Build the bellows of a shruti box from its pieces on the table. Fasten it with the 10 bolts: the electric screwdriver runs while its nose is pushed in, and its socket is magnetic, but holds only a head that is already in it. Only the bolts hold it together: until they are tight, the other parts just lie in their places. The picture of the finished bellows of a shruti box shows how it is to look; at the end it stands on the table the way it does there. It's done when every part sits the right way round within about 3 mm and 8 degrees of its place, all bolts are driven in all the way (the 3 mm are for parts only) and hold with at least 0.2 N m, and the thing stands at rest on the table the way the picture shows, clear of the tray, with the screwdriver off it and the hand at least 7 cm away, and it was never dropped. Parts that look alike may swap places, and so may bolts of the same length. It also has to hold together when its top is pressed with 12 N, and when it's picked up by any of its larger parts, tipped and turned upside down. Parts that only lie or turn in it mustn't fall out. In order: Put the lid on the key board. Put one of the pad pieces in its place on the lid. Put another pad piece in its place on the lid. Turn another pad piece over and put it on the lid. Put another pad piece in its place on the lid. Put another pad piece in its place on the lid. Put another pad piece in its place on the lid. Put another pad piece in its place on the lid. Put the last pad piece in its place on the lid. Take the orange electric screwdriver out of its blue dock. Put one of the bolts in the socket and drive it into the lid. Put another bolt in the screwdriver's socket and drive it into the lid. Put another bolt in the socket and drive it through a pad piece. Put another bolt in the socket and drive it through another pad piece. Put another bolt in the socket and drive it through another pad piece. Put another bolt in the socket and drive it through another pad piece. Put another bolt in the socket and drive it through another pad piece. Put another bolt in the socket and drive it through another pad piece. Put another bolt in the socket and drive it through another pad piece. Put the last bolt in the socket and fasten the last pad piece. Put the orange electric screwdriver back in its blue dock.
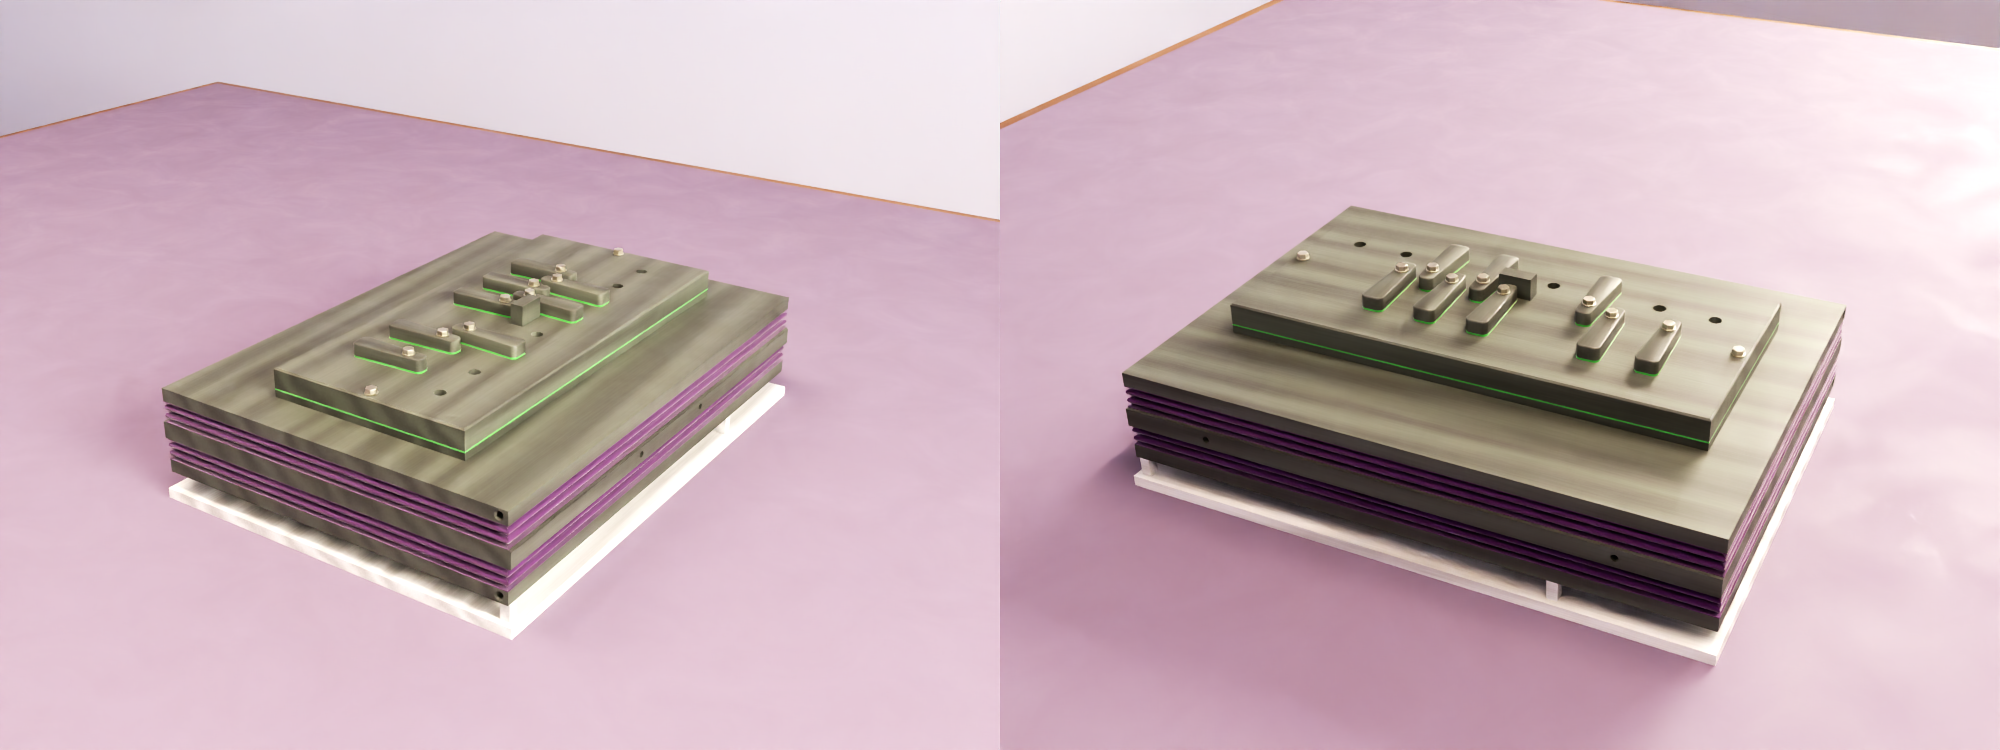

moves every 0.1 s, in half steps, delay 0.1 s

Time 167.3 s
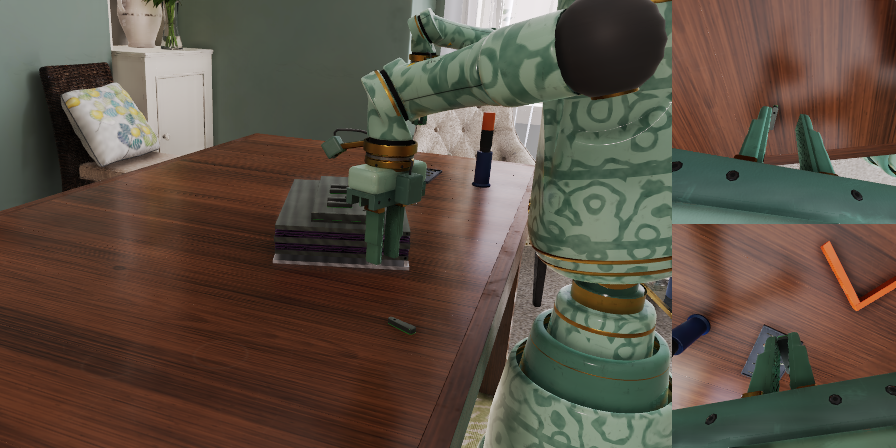C518 R551561621503600496406501467011e612515650 L525580444498600494571505571027e565501388

R436494406501458502500 L527524468500506500500
R441498404501458502500 L517516479500504500500
R444502405499458503500 L510510484
R445504404498458501500 L508506490
R449506402498456501500 L506504493500502500500
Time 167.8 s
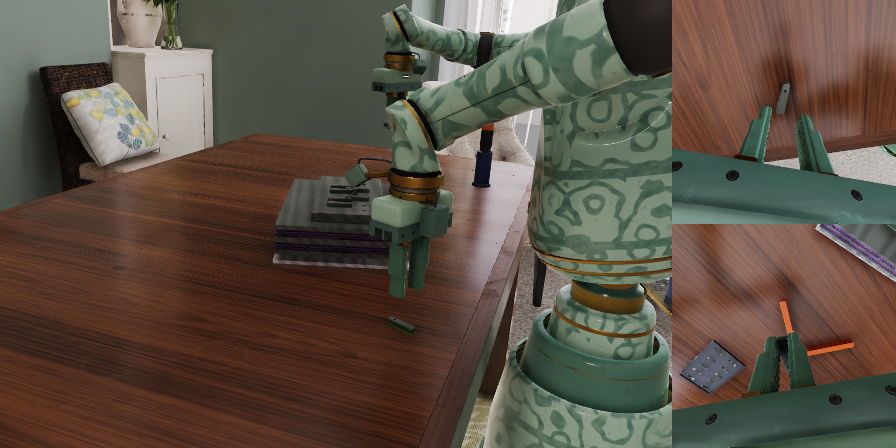C518 R534561597504600497425501434011e587517638 L530586437498600494574505568027e570498387

R451508401499456503500
R456508399499458503500e431524426 L502500499500500500500
R465510398499458503500
R474514395500458500500
R482518396500458500500
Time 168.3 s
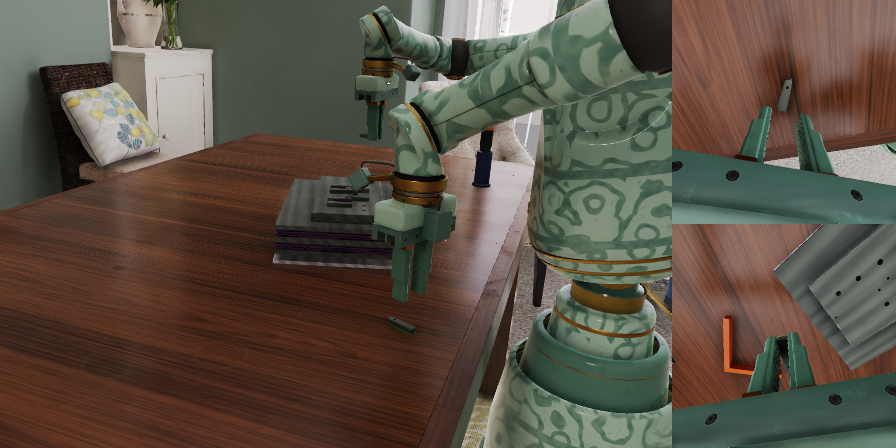C518 R523563573505600498453501412011e572521622 L531586437498600494574505567027e570498387

R486522397499460503500
R489524398499462503500e469536417
R493526407498466501500
R495528432498476501500
R498528461498486501500
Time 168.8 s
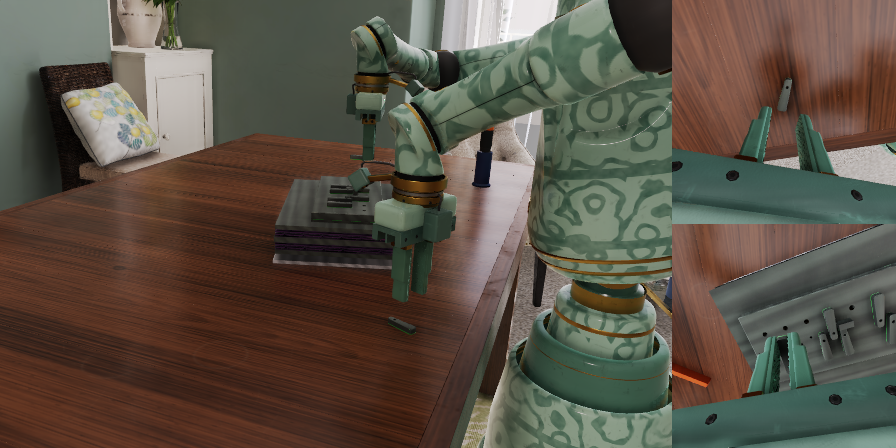C518 R518568545505600500487501401011e561528601 L531586437498600494574505567027e570498387

R500526485498494501500
R501524497
R501516502
R499510503
hold
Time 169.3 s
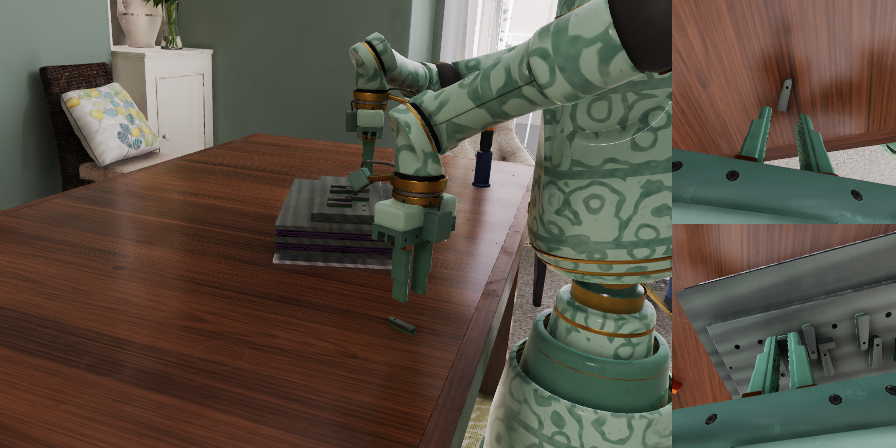C518 R518575540505600500494500400011e562533596 L531586437498600494574505567027e570498387

hold
hold
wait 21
R500502500500496500500 L502510499
R498508501500494500500 L505530496
R498514501500494500500 L506542495
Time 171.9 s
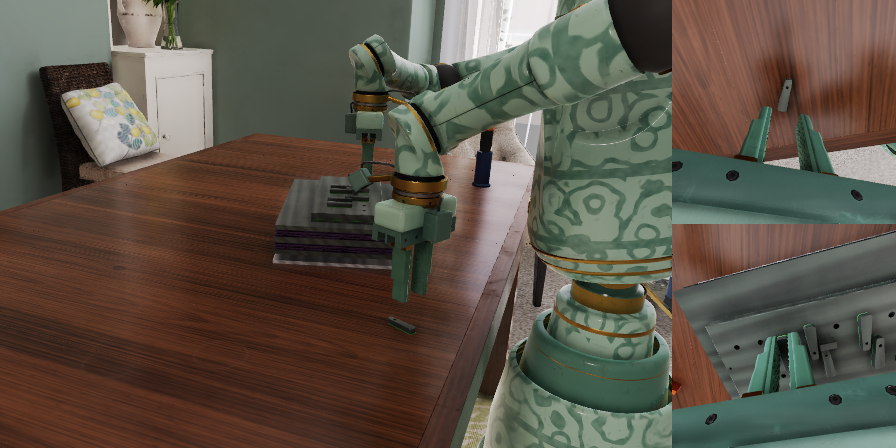C518 R517576540505600500495500400011e562534595 L531588437498600494574505567027e569499387

R500514500 L506540495
R502512499501498502500 L504532498
R500510500 L502524499
R500510500 L500518500
R500508500 L500512500
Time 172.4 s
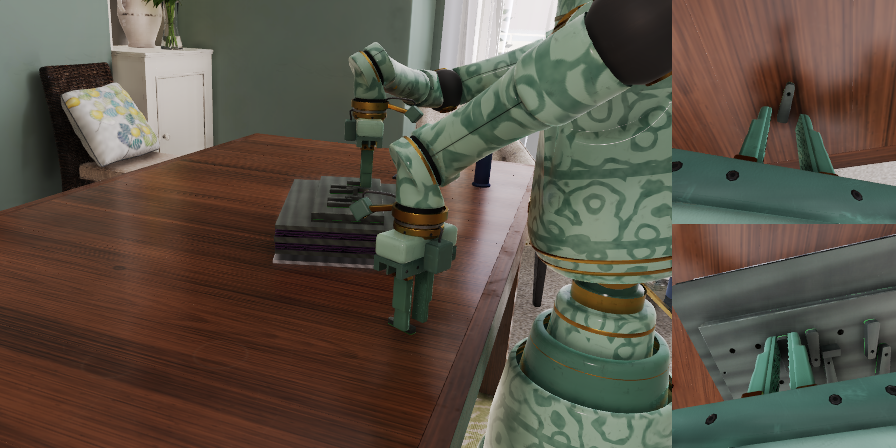C518 R517579540504600500498501400011e563537595 L532597436498600494574505567027e565501387

R500504500 L500506500
hold
hold
hold
hold
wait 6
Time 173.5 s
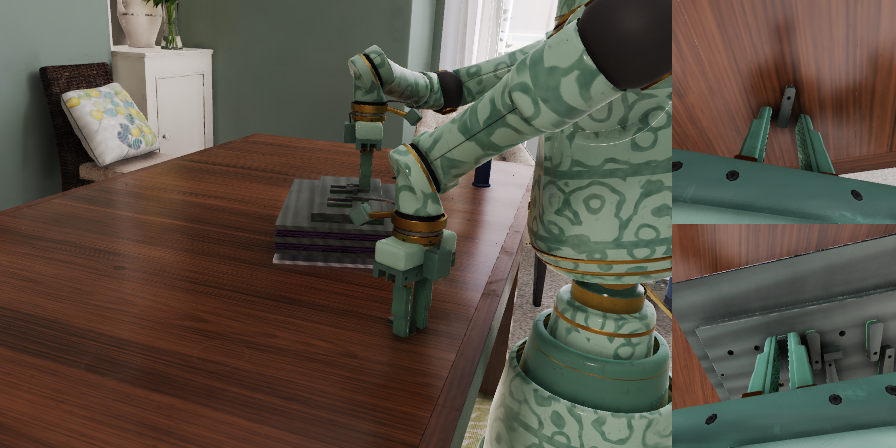C518 R517580540504600500498500400011e563537595 L532598436498600494574505567027e565502388

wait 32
R500500500500500500515 L500500500500500500472
R500500500500500500506
hold
hold
R500498500 L500496500
R503482501 L498478501
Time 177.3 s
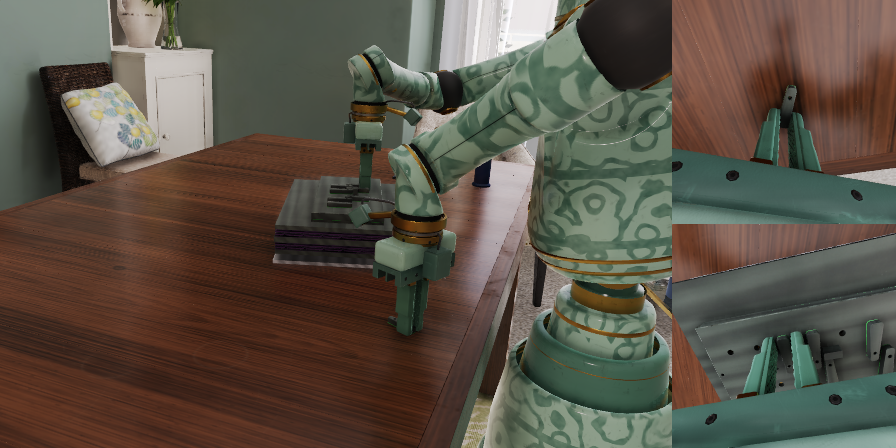C518 R517580540504600500498500400017e563537595 L531598436498600494574505567010e565502388

R504464505 L495458504500502500500
R513458529500506500500 L485446524500510500500
R524466557500512500500 L469442549500522500500
R532480580499516498500e527488578 L453442565500530500500
R539490590499516498500 L445442573500534500500
